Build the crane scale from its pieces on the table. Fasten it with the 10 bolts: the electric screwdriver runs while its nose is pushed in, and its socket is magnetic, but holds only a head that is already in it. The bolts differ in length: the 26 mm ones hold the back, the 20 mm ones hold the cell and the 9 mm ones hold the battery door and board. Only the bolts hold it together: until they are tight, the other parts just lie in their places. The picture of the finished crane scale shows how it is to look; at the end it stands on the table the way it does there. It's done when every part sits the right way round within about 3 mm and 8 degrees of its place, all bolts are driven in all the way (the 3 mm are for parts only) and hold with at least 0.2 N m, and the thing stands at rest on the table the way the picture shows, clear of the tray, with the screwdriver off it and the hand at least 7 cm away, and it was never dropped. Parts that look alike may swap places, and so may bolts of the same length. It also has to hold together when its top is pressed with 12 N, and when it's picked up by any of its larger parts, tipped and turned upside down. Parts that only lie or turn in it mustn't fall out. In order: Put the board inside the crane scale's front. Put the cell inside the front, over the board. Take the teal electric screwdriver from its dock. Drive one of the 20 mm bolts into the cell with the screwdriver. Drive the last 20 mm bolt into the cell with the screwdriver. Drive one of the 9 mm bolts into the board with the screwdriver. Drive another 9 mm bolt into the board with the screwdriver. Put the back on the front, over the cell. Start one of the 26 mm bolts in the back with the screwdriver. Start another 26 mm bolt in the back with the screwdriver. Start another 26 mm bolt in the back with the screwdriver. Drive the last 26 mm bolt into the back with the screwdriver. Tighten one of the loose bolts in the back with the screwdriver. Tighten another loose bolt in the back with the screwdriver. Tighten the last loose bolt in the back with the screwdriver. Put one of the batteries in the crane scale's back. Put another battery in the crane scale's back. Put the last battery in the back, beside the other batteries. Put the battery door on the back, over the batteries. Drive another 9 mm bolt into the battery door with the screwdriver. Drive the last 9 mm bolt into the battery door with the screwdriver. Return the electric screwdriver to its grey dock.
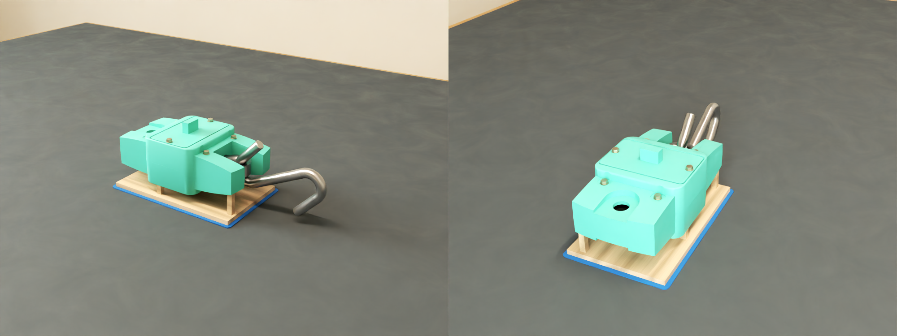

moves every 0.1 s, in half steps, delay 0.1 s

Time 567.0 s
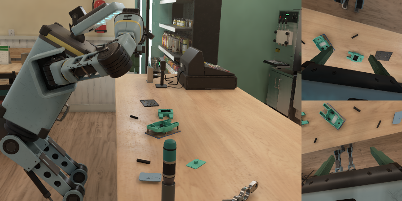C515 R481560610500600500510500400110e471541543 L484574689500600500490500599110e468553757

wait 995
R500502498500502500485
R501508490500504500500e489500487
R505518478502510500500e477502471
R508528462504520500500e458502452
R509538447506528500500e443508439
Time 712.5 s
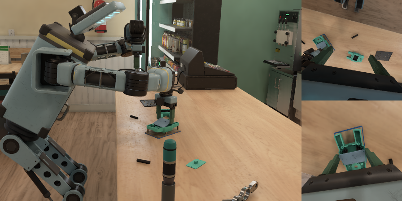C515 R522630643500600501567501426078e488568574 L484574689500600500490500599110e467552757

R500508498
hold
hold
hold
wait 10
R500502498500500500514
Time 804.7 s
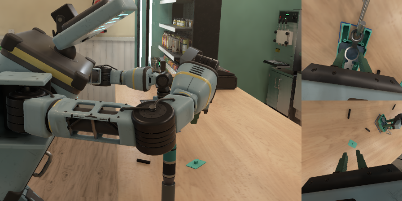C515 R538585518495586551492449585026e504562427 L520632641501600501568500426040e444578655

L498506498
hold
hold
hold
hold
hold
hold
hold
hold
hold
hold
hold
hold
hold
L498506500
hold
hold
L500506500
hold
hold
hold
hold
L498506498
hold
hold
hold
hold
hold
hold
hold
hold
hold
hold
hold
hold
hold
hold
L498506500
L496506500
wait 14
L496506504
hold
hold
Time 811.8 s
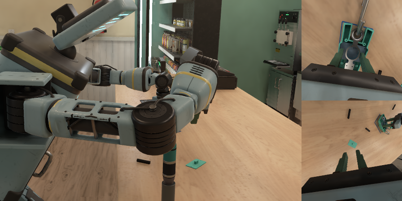C515 R538585518495586551492449585026e504562427 L519633641500600502568501426050e443578655

hold
hold
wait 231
L500496500
L500490500
L500480500
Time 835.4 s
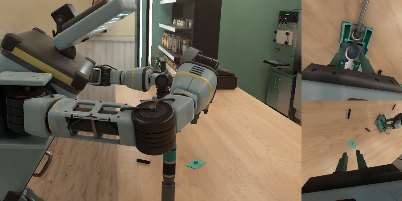C515 R538585518495586551492449585026e504562427 L519632641500600502568501426050e443577655

L500470500
L502462500
L502460500
L502462498
L502468498
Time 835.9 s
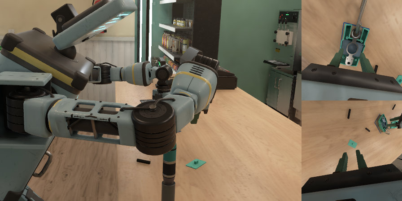C515 R538585518495586551492449585026e504562427 L519623641500600502568501426050e444575655

L500474498
L500478498
L500484498
L500490498
hold
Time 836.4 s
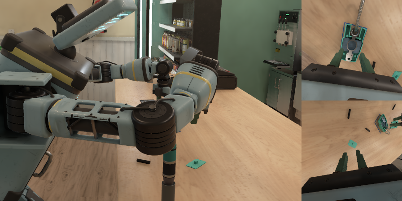C515 R538585518495586551492449585026e504562427 L519617640500600502568501426050e444573655

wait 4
B500501500
B500503500
B500506500
B500509500
B500512500
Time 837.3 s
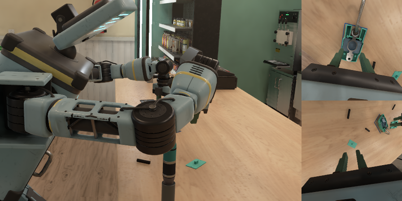C515 R538585520495586551492449585026e503562429 L519616642500600502568501426050e444573658

B501515500
B501518500
B500520500
B500522500
B501524500
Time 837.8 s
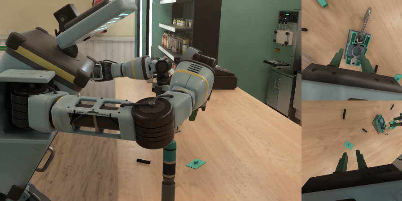C515 R537585528495586551492449585026e503562436 L518617650500600502568501426050e444573665

B501526500
B501529500
B500531500
B500532500
B501533500
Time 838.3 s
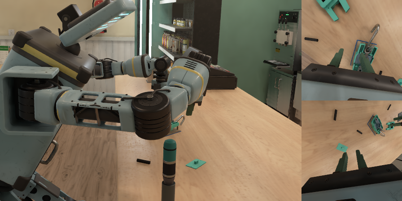C515 R536585543495586551492449585026e502562452 L517617665500600502568501426050e443573680

B501535499
B501536499
B501537500
B501538500
B501539500
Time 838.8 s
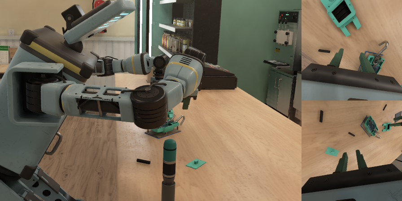C515 R535585563495586551492449585026e501562471 L516616685500600502568501426050e442573700

B501539500
B501539500
B500539500
B500539500
B501538500
